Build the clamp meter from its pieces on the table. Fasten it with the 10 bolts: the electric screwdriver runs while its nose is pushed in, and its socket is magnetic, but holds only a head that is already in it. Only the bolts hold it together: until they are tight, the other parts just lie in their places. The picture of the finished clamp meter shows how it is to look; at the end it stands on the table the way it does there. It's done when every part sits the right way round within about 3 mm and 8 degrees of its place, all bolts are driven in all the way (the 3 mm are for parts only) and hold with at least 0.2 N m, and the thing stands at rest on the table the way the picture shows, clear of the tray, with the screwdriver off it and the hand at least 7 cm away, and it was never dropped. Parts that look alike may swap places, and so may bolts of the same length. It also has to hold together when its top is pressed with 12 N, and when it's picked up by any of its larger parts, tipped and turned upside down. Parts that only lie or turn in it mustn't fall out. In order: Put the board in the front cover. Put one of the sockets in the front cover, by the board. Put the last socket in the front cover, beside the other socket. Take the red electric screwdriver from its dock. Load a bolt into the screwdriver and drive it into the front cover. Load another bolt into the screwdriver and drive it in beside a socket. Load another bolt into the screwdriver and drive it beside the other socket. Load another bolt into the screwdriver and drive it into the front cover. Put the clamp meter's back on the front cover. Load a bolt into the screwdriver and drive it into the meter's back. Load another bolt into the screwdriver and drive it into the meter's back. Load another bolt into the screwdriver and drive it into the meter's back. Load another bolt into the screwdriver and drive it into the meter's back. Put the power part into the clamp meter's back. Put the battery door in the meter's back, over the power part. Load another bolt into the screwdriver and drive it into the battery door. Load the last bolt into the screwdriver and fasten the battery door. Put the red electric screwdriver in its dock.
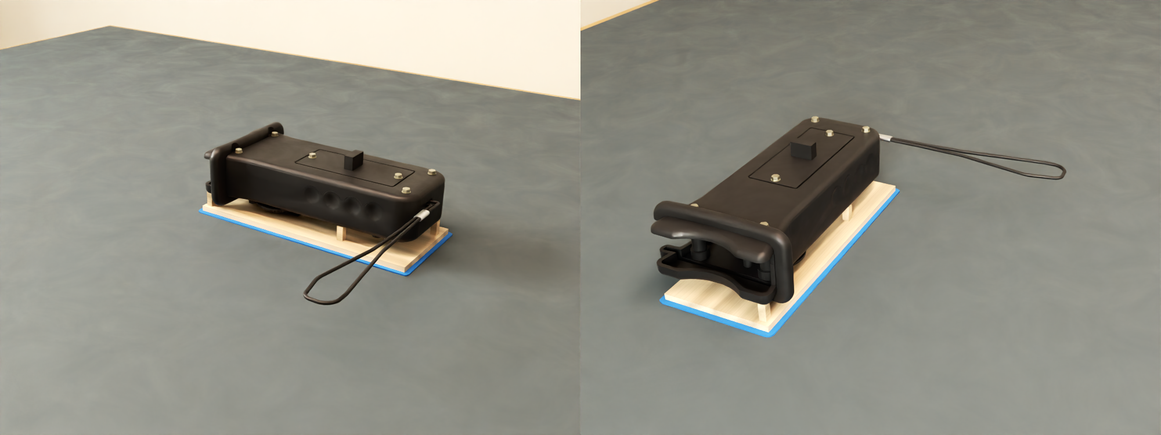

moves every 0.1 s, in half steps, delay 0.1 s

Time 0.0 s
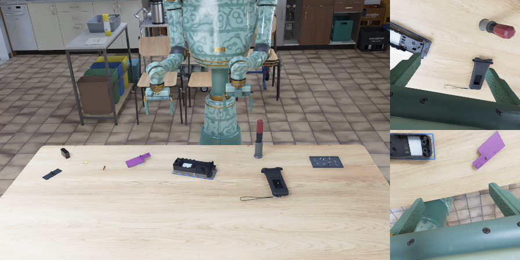C529 R449703660500600500400500507110e474649728 L544695646500600500600500493110e580645708

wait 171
L499500496498502500500
L495502489494504501500
L494504485490506500500
L493504481488510501500
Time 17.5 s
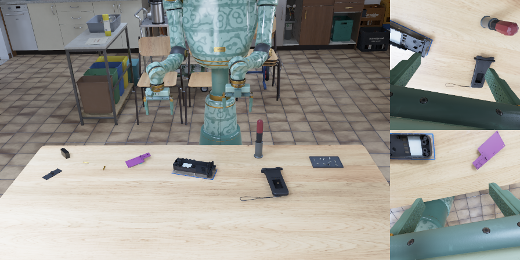C529 R449703660500600500400500507110e474649728 L543696644500600496600500490110e581644708

L490504476486512501500e507498494
L490506469482514500500
L489506466480518501500
L488506460475522500500e512496491
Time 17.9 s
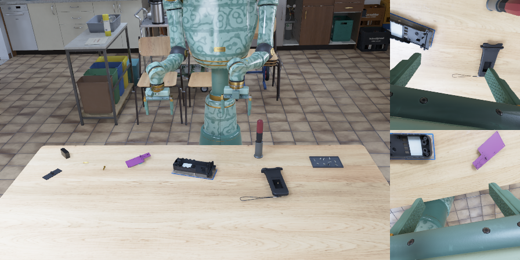C529 R449703660500600500400500507110e474649728 L541697637498599484598498479110e584644705

L487504454471524501500
L486502450469528499500
L485500446464534496500e518496489
L482496443462538495500
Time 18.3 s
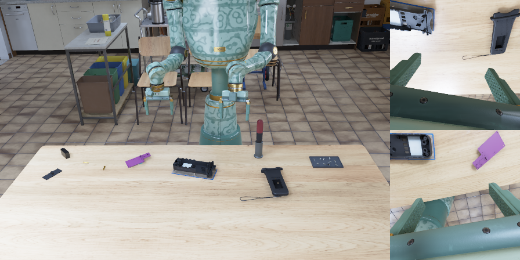C529 R449703660500600500400500507110e474649728 L537698626493592462591490459110e587642703

L480492445459542494500
L478488446454548491500e526494489
L473484451452554489500
L471482458451558485500e528492489
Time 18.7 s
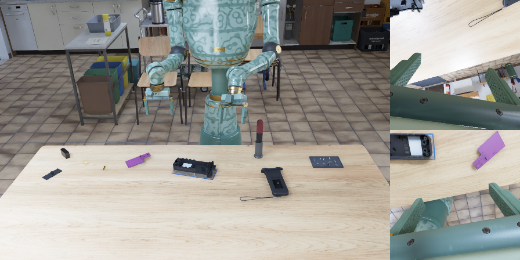C529 R449703660500600500400500507110e474649728 L533696615483579441574470439110e590641700

L468480469451562483500
L465480482448566482500e530490488
L466480494448568480500
L463480509445574478500
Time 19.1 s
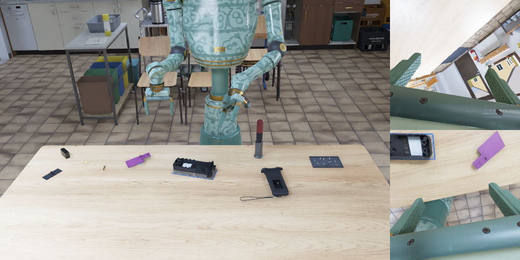C529 R449703660500600500400500507110e474649728 L525692610460557428535437430110e596639697

L463478526445576478500
L463478542443580479500
L465476558445584477500
L470478571449586476500
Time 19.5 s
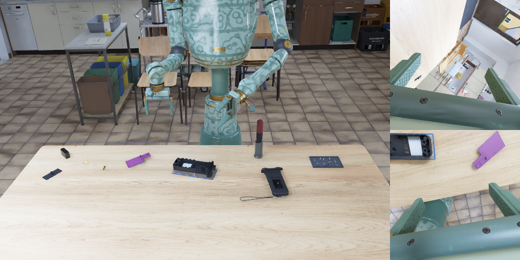C529 R449703660500600500400500507110e474649728 L516687618425537445481409464110e605634692

L479486575455580478500e524476480
L493496574463574476500e519482485
L507506570470570470500e518478483
R500498502 L522516563475562467500e516476480
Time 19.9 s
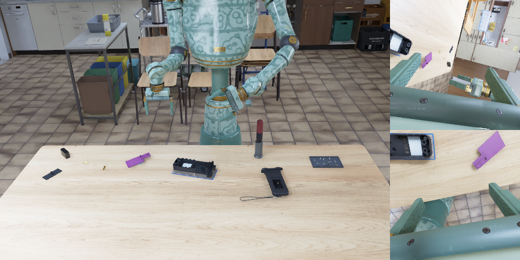C529 R449703660500600500400500507110e474649728 L515686634411542481455411511110e610629688

L536526555479556464500e516476482
L550530545482552461500e514478482
L562534534484548459500e515478484
L572534524485542456500e513478485
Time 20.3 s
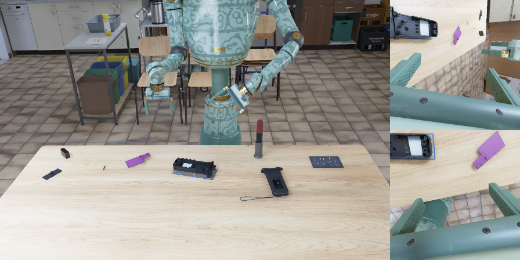C529 R449703660500600500400500507110e474649729 L525693644425566506443431544110e614624685

L580534513487536454500e511478485
L583528502487530454500e509478487
L585522494487526456500e509480487
L585518487488522458500e510482489
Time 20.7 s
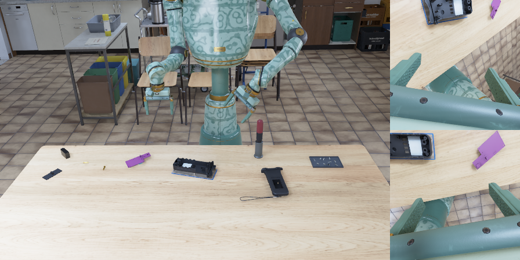C529 R449703660500600500400500507110e474649728 L544699645453588512437457565110e617619682

L580512482488518460500e508484490
L575504477487514462500
L569500479488510466500e507486494
L561496479490508469500
